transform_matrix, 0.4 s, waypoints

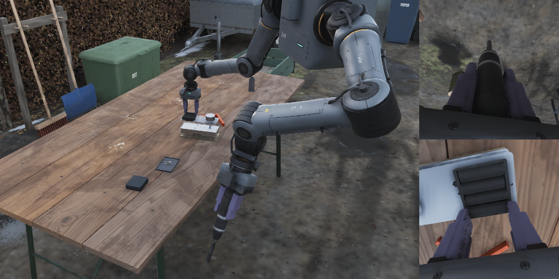R 314 -652 125, 0 0 -100, 89 -46 0, 47. L 406 370 293, 37 21 -90, -50 86 0, 33. Base. Camera 636 1175 975, -20 -85 -48, -97 22 0
right matrix: 0.461 0.888 0.002 0.314 0.888 -0.461 0.000 -0.652 0.001 0.002 -1.000 0.125; gripper: 0.047
left matrix: -0.781 -0.505 0.369 0.406 -0.457 0.863 0.214 0.370 -0.426 -0.001 -0.905 0.293; gripper: 0.033
base: 0.000 0.000 0.000

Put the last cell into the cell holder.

right matrix: 0.458 0.889 0.004 0.312 0.889 -0.458 -0.005 -0.651 -0.003 0.005 -1.000 0.124; gripper: 0.062
left matrix: -0.775 -0.505 0.380 0.405 -0.454 0.863 0.221 0.371 -0.440 -0.002 -0.898 0.294; gripper: 0.000
